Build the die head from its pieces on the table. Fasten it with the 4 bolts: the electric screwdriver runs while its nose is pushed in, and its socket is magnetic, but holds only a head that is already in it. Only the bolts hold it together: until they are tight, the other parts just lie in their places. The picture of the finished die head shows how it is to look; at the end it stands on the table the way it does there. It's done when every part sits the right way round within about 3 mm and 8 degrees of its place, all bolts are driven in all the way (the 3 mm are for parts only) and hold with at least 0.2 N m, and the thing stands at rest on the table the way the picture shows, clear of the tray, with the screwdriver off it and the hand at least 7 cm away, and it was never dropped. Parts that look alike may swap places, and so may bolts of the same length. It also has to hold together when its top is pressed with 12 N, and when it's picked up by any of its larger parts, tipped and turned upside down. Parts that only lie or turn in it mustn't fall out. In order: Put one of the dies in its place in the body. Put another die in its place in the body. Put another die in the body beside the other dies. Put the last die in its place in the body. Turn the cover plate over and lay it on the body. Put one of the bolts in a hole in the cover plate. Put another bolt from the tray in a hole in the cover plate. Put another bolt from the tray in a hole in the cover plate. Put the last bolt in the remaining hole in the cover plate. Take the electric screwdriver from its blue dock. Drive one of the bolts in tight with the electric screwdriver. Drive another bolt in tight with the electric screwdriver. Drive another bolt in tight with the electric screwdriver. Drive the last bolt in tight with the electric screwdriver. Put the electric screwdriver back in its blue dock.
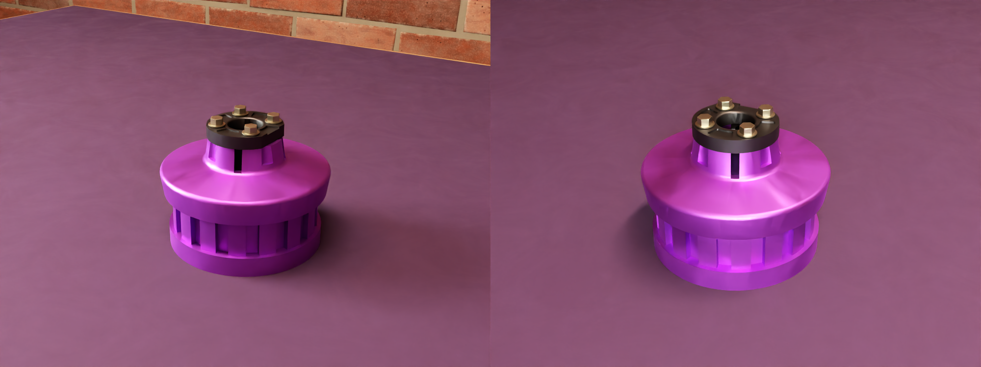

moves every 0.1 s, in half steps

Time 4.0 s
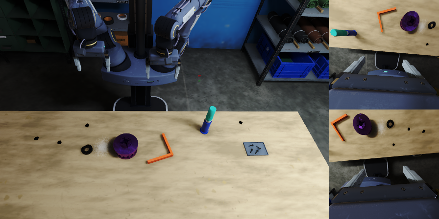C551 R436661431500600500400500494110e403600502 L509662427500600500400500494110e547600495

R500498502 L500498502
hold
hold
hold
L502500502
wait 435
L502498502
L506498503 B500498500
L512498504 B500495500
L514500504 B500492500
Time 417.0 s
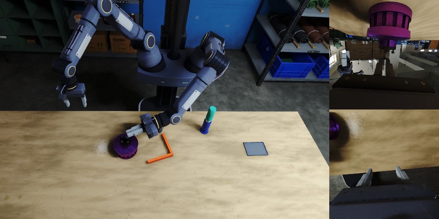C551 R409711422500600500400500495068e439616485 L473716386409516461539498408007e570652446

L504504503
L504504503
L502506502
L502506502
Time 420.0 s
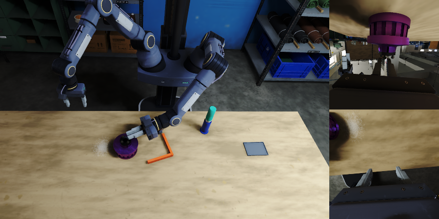C551 R409711422500600500400500495068e439616485 L473720386409516461539497408013e570655445

R504478503 L508488503
R508462503 L517478509
R514450502500498500504 L526464514
R528444500500496500500 L542450518500500498500
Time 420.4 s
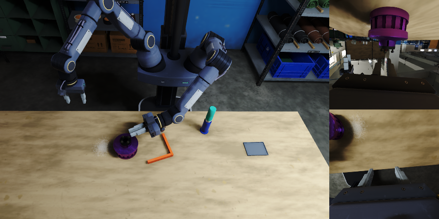C551 R411704422500600500400500494062e440614487 L477714388410516460540497408013e573650446

R547446499500494500500 L555442523499500496500
R571458499500490500500 L569440523498502490500
R591476500500486500500 L577440524498502484500
R605486500500486500500 L585440525497504477500
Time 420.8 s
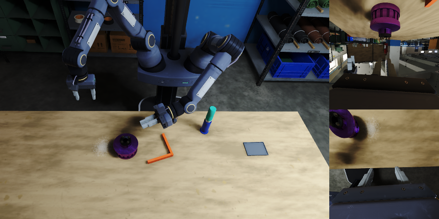C551 R426697421500600500401500487062e445609491 L491703392411524461539493408013e583635452

R609490498500486500500 L591444530498504475500
R608492496500486500500 L594450531496504473500e540418569
R608496496500484500500 L596450533496506471500
R610494496500484500500 L598450535497508469500
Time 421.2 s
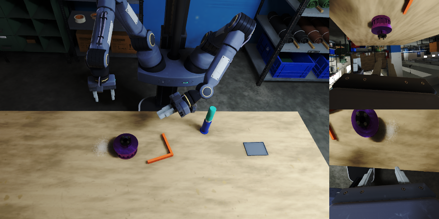C551 R448696420499600500403499476062e450606493 L510692399416539463533483407013e592618466

R612492497500484500500 L598454531498508471500
R614490497500484500500 L597460527498508471500
R610490496500486500500 L597468527499508469500
R608490496500486498500 L597478529499508469500
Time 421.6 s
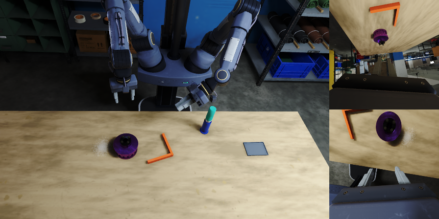C551 R471694419499600500406499466062e454605490 L530684404424555466524476406013e597607482

R609494498500484498500 L601490529501510470500
R613494499500484500500 L604500532501512468500
R613494501500484500500 L606502532501512468500
R613492503500486500500 L608502535501512468500
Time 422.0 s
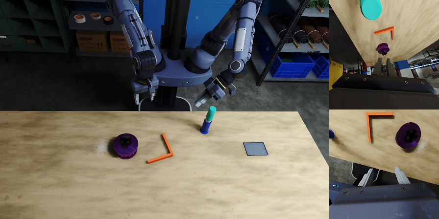C551 R494693419499600500410499456062e459606484 L552684410435570471512472405013e600602492

R613492505498486498500 L610504533501514468500
R611494503498484498500 L610504533501514468500
R611494499500484498500 L612504535503514468500
R610492496500484500500e548520453 L612504537503516468500
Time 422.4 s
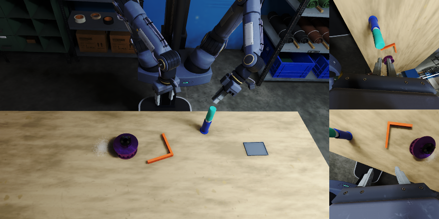C551 R517692418500600500415500447062e468607477 L574685417449583477497472404013e603600499

R606490498500486500500 L610508537505516468500
R606490498500486500500 L606516534505516468500
R608494496500484500500 L605524530505516470500
R608496496498484498500 L603534526505516470500
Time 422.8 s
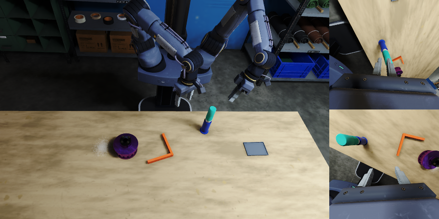C551 R539690417499600500422499438062e480611468 L596689424465592485481477405013e606600503

R607494500498484498500 L602540524506514473500e497504479
R605492502498486500500 L597546525506514473500
R607494502500484500500 L597550529508516475500
R595500498500486500500 L594554531508514475500
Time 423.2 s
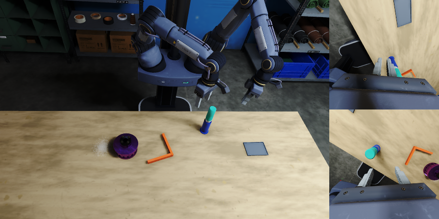C551 R561689417500600500429500430062e496617463 L616699429481598492468486406013e606601499

R583506498500488498500 L593556528508514475500
R563514499498490498500 L585552525508514477500
R542520500 L578542522507514479500
R524520500500496500500 L564530520507510483500
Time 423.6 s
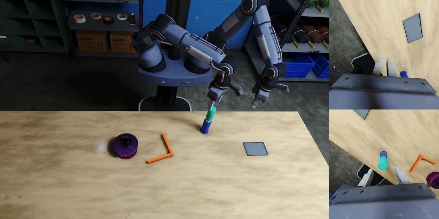C551 R573693417500600499433500426062e507623460 L633709433496600499457497410013e607604492

R508518501 L542520515504506488500
R500512502 L523512510501504492500
R496506501 L509504505501502496500
hold
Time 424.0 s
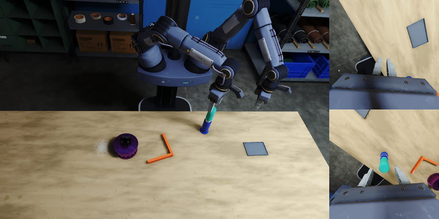C551 R574695417500600500434500425062e509625459 L638711435500600500455500411013e608605490

hold
hold
hold
hold
hold
hold
hold
hold
hold
R498498502
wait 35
R498498502498500500488
R498502502
R498506502
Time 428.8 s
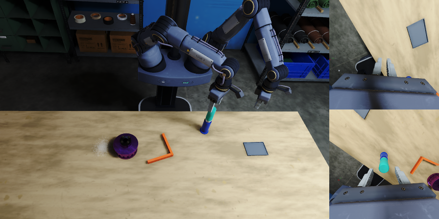C551 R574695417500600499434499425062e509625459 L638711435500600500455500411013e608605490

R498516502
R497526504
R497536504
R497544504
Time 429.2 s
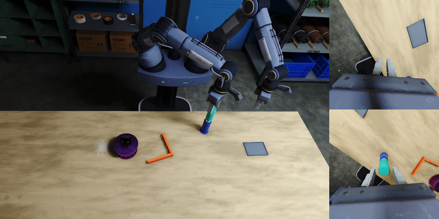C551 R574700417500600499434499425050e509626459 L638711435500600500455500411013e608605490

R500550502
R502552502
R502548502
R500542502 L498498502
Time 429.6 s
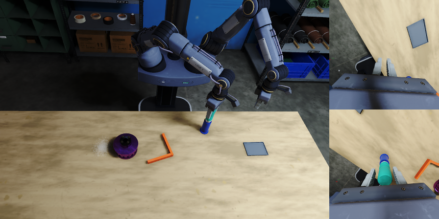C551 R574711417500600499434499425050e510629456 L638711435500600500455500411013e608605490

R498532502
R497522504e498514490
R495512503
R496506501
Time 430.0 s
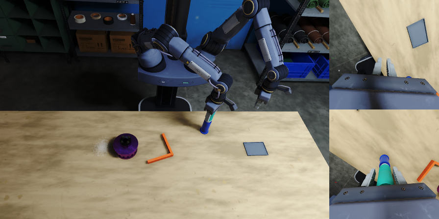C551 R574716417500600499434499425050e510631455 L638711435500600500455500411013e608605490

hold
R498500502500500500460
R498498502500500500460
R498498502500500500460
hold
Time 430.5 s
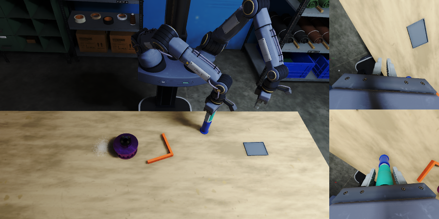C551 R574717417500600499434499425050e510631455 L638711435500600500455500411013e608605490

hold
R498498502500500498461
R499498504
hold
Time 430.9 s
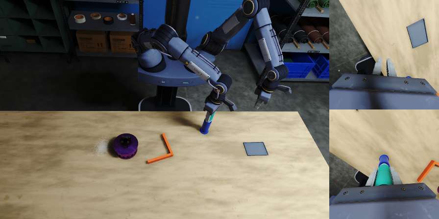C551 R574716417500600499434500425035e510631455 L638711435500600500455500411013e608605490

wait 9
R499496504
R497490504
R497478504
R497468504
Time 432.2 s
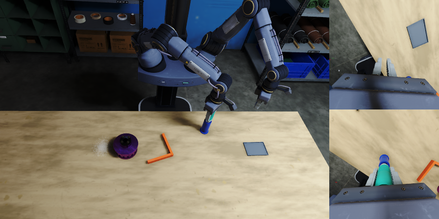C551 R574715417500600499434500425035e509630455 L638711435500600500455500411013e608605490

R498450500
R498434500
R500420498
R500414500
